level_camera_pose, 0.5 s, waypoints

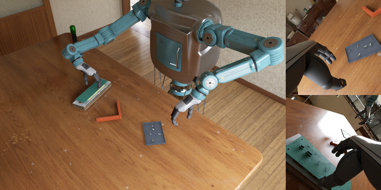R -298 971 1252, 7 99 -13, 87 -12 -48, 75, tips 16 2 124, 21 92 125, 4 92 125. L 169 902 899, 0 100 0, 90 0 44, 56, tips 15 -11 124, 21 -82 125, 4 -83 126. Base. Camera 1044, -1 64 77, 100 1 0
R426743563507599487587488452075t500500500i500500500m500500500 L542725475500600500590500544056t500500500i500500500m500500500 B500500500

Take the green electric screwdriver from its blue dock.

R426739563506599487587489453065t499506500i500495500m500495500 L542725475499600500590500544058t500500501i500499500m500500499
